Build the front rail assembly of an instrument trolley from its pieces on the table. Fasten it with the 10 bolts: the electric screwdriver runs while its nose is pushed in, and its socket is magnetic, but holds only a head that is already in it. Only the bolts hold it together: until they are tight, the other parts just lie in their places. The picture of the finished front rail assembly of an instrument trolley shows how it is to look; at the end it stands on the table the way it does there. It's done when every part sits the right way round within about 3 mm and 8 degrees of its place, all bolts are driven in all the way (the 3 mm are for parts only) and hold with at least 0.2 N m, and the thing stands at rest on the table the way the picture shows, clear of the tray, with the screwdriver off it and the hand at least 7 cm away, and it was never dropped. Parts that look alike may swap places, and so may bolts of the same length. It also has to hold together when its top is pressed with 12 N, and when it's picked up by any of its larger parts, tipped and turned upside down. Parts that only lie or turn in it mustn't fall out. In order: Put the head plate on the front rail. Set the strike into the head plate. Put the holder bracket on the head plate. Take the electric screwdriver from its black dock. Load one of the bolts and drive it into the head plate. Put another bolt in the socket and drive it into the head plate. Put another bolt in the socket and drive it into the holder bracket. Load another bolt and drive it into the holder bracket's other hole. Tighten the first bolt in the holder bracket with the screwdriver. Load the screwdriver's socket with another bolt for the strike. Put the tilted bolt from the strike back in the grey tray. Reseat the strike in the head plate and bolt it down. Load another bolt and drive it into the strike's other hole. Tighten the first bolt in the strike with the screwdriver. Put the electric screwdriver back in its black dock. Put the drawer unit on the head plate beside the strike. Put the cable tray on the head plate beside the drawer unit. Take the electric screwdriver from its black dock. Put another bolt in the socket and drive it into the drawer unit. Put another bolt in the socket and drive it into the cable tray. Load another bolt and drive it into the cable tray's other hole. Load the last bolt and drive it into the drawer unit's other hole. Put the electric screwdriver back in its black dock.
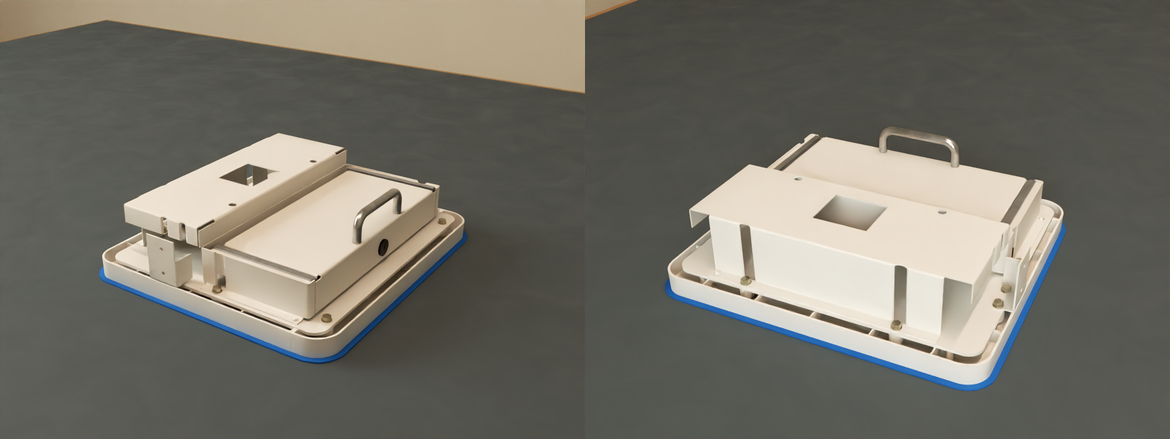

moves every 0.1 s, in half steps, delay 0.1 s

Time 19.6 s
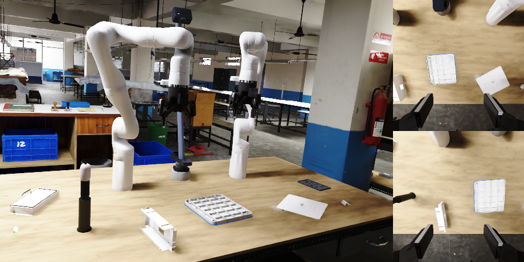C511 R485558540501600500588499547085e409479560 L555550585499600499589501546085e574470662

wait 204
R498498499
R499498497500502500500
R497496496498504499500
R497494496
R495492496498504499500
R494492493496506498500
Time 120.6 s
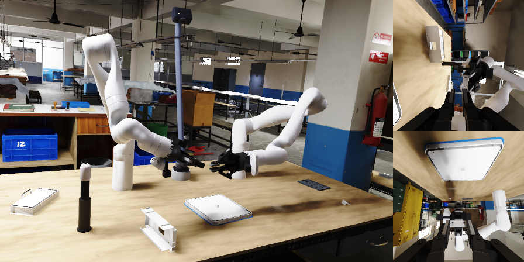C511 R510594543580541543452500588030e413493537 L523597551412512455489401494013e638527613

hold
hold
hold
hold
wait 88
L495500497
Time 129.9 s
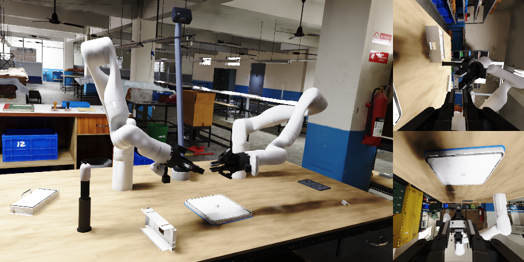C511 R510598543580542543453500588030e414496533 L523597551412512455489401494013e638527613

L487502494
L478502490501498498500
L473504487
L471502486501498498500
L473504487
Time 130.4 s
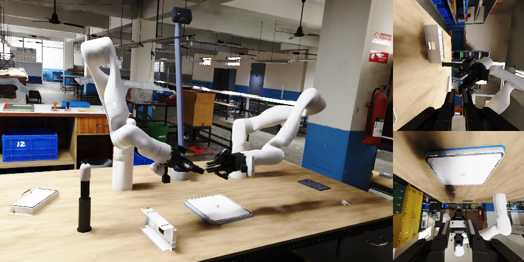C511 R510598543580542543453500588030e414496533 L518597549412513454488401494013e635528610

L477504487
L478504490
L485502490
L489500495
L493500497500500500487
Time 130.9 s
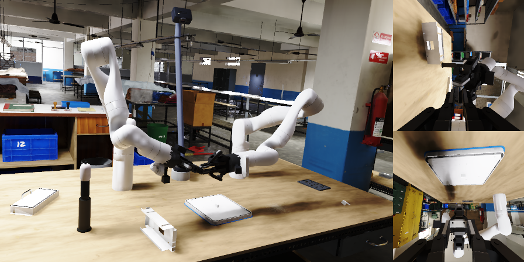C511 R509598543580542543453500588030e414496533 L513598546412514454488401494013e631529605

hold
R503500504
hold
hold
hold
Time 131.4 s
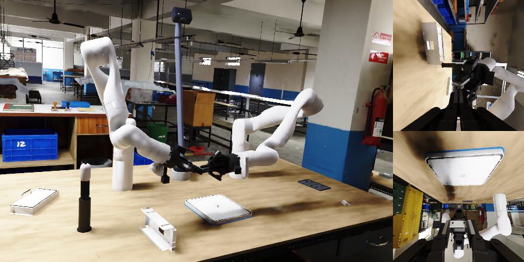C511 R509598543580542543453500588030e414496533 L513598546412514454488401494000e630529605

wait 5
Le417440478
hold
hold
hold
R503498504
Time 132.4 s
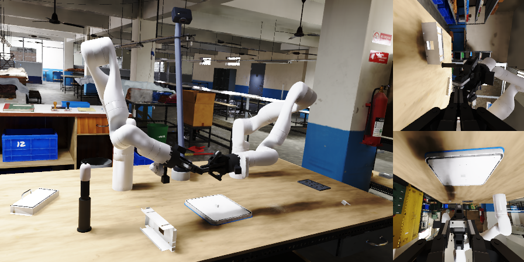C511 R509598543580542543453500588030e414496533 L513598546412514454488401493000e620521603

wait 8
R505498504500500500516
hold
hold
hold
hold
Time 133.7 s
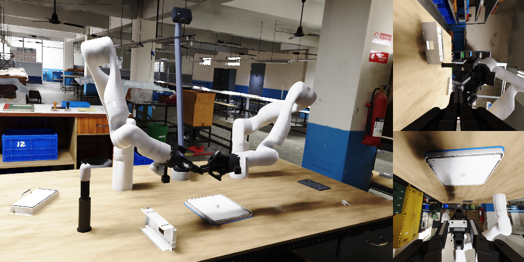C511 R510598543580542543453500588048e414496534 L512598546412514454488401494000e620521602

hold
R493498497
R485492490
R476488484
R472486484
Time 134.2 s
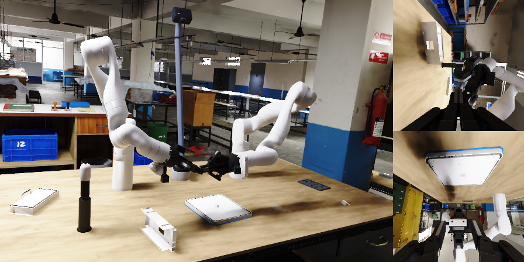C511 R508597543580542543453500588047e413495534 L512598546412514454488401493000e620521602

R473486487
R477486489
R480490491
R486494491
R493496497
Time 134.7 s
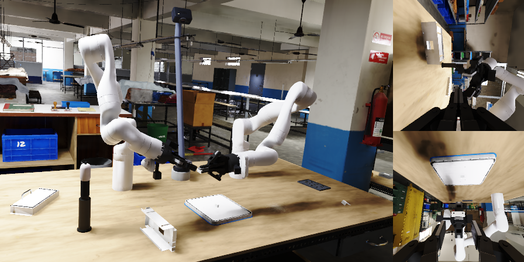C511 R502594539580542542453500588047e410493538 L512598546412514454488401494000e620521602

hold
R500500500
hold
hold
Re525494503
hold
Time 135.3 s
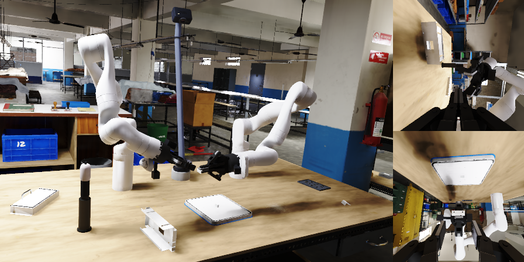C511 R500593539580542543453500588047e410493538 L512598546412514454488401494000e620521602

hold
hold
hold
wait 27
R498500499 L500502500501500498500
R482494491498500504500 L496512500509500486500
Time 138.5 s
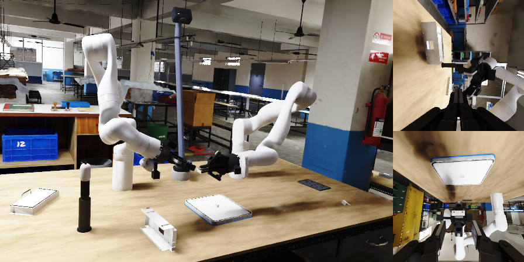C511 R501593539580542543453500588047e413492538 L512598546412514454488401493000e620521602

R463488480496500509500 L494524499517500473500
R454494476488500521500 L493530501521500466500
R455506478481500535500 L496532500522498464500
R456510481477500544500 L496528500518498467500
R455512478475500548500 L498522499516498472500
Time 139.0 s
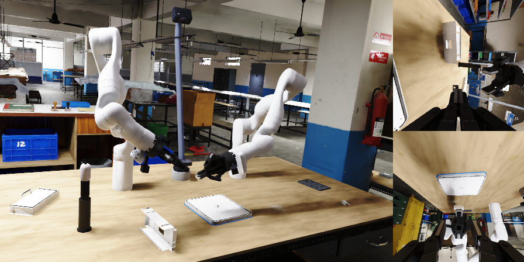C511 R490593534570560537453500588047e415484549 L511605546419542458464409479000e608507607

R453512478475498548500 L498518499514500476500
R453512478475498548500 L496516500512500479500
R453512478475500548500 L497516501511500481500
R453510478475500548500 L498516499511500481500
R451510477475500548500 L498512499510500483500
